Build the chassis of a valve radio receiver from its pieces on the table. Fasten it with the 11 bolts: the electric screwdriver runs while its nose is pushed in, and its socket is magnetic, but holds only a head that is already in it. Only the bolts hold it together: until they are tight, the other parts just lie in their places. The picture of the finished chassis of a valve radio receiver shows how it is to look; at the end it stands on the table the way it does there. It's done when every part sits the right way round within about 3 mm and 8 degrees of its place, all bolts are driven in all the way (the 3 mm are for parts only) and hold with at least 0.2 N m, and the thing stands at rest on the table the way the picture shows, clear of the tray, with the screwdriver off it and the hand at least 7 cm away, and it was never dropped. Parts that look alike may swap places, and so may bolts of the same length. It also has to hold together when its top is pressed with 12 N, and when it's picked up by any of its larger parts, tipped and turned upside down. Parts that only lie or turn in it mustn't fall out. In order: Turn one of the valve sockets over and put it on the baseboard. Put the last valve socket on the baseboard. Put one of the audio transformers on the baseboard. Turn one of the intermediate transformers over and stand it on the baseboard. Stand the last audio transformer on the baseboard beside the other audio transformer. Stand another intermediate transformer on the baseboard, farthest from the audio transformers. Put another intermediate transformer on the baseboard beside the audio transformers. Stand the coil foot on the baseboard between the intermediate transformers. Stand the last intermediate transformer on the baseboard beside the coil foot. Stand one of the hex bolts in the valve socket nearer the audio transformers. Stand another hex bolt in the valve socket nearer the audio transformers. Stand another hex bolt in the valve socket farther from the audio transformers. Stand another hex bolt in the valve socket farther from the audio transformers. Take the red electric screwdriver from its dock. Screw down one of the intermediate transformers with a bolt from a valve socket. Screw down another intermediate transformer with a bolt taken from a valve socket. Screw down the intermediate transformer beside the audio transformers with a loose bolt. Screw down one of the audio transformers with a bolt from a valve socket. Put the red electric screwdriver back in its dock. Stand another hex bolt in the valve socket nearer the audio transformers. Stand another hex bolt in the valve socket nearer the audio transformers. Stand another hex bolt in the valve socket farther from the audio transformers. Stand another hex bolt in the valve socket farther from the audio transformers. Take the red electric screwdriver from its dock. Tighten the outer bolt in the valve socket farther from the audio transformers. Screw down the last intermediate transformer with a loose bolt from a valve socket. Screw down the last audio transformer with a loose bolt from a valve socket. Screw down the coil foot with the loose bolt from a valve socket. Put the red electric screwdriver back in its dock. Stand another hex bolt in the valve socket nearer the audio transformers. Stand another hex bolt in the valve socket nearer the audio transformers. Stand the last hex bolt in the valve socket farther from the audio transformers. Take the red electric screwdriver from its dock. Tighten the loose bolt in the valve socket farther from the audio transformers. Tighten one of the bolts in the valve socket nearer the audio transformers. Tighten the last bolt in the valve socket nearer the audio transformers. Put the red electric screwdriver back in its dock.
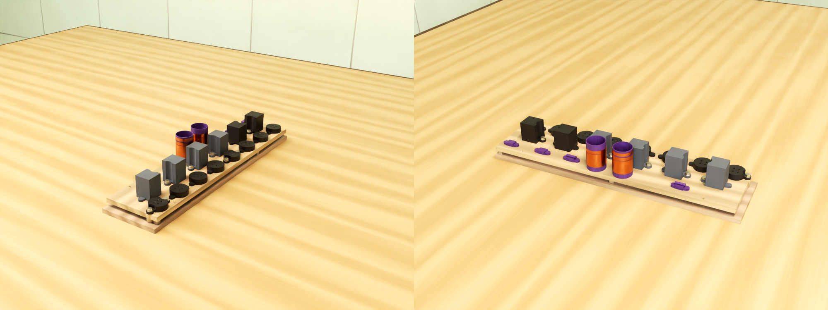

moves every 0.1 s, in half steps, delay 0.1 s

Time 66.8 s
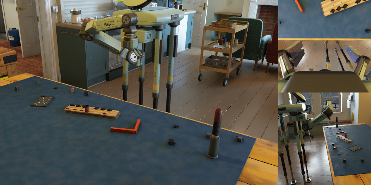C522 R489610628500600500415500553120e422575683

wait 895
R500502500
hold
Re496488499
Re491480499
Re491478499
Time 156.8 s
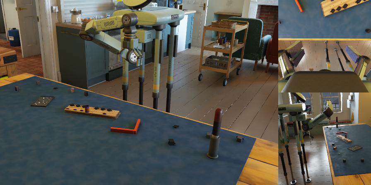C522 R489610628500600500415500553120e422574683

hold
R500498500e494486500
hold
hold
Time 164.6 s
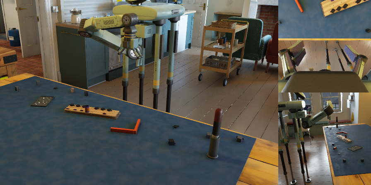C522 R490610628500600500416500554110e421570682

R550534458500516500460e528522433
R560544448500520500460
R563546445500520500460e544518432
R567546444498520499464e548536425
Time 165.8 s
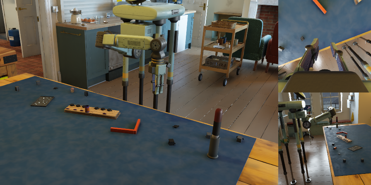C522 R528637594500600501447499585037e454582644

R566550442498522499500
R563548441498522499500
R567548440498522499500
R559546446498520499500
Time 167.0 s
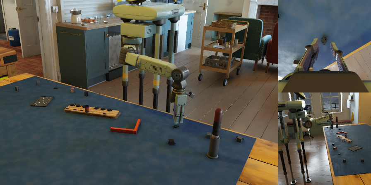C522 R554668571501600501473499596037e486601631

R500508500
hold
R500500500
hold
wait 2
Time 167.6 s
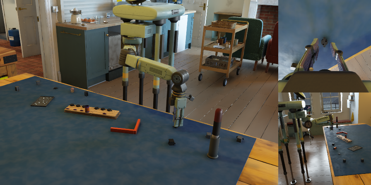C522 R554671571501600501473500596037e486602631

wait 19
R498506501
R494514500500502500500
R496520499
R499520498500502500500
R502514499
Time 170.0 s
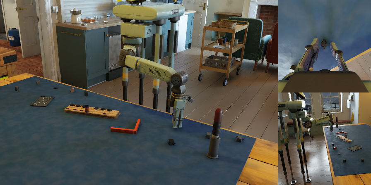C522 R553674571501600501474499597037e486604631

R500506500
hold
R500500500500500500477
R500500500
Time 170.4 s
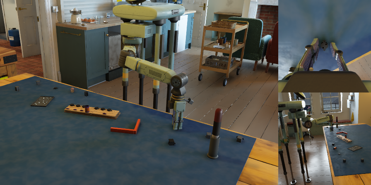C522 R553675571501600501475500597037e486604631

hold
hold
hold
hold
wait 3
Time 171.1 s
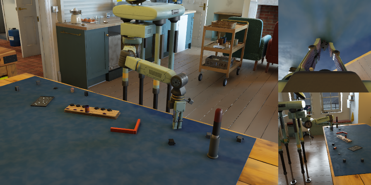C522 R553675571501600501475500597022e486604631

hold
hold
R500500500500500500490
hold
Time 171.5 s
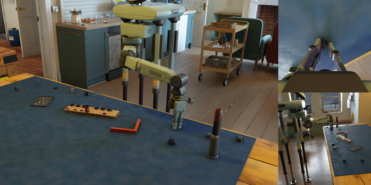C522 R553675571501600501475500597021e486604631

hold
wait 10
R500498500
R500484500
R498468499
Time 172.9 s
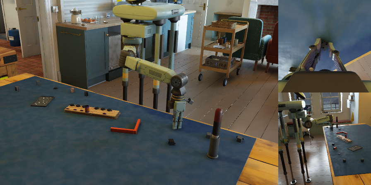C522 R553675571501600501475500597021e486604631

R493444496500502500500
R481430493500504500500
R448442489500508500500
R419472487500512500500
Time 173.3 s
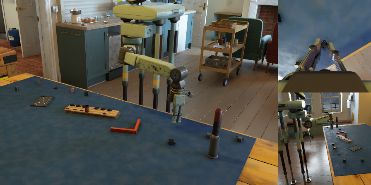C522 R551664570501600500476500597021e484599631

R400488482500514500500
R394494480501516502500
R397496479502516501500
R404498479500516500500
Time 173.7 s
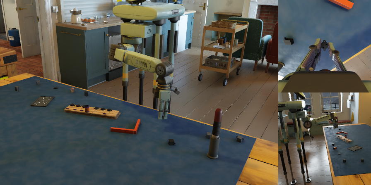C522 R531660567500600500487500599021e470596634

R399498477500516500500
R399498477501516502500
R399498478501516502500
R400498480498516501500
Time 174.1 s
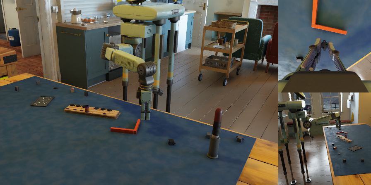C522 R509659562500600500499500600021e459596637

R394498482498516501500
R397500485501516502500
R410504488501514502500
R428508489500512500500
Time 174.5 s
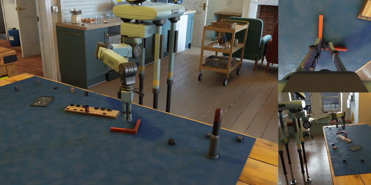C522 R487659558500600500511500599021e451596641

R451522492
R474538496501504502500
R493540498499502502500
R499532498
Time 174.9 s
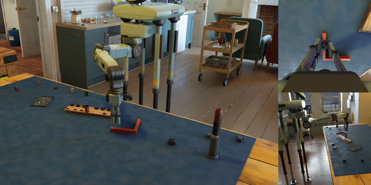C522 R475664556500600501517499599021e448599642

R500518500
hold
hold
hold
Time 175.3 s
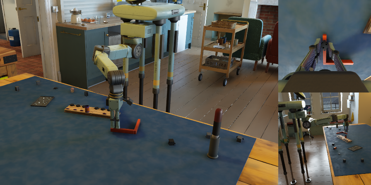C522 R475668556499600500517500599021e447601642

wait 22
R498504501
R496506501
R496506499
R498506499
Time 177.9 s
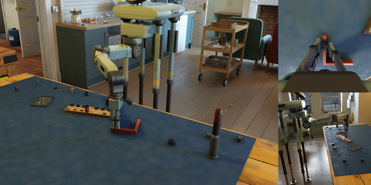C522 R475669556499600500517500599021e447601642

R498506501
hold
R498504501
R500506500
